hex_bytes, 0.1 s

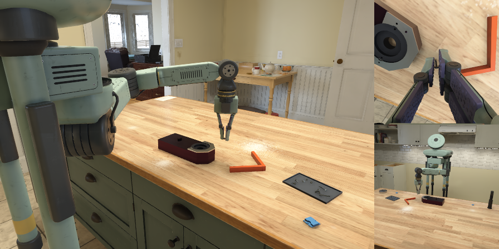R 140 350 913, 0 100 0, 99 0 -15, 6. Base. Camera 1222, 0 32 95, 100 1 0

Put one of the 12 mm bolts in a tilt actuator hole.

85777B8517FC7FF7C4F34800800800
